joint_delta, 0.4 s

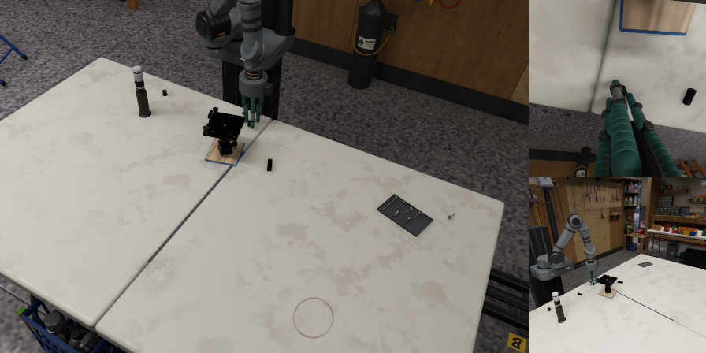R joints -3 -62 28 141 -4 13 3, 321 230 19, 0 0 -100, 86 -51 0, 34. Torso joints 683. Base. Camera 1535 865 1098, -64 -30 -71, -46 89 4

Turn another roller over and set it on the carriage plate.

R500499502502502494502466 B500500500
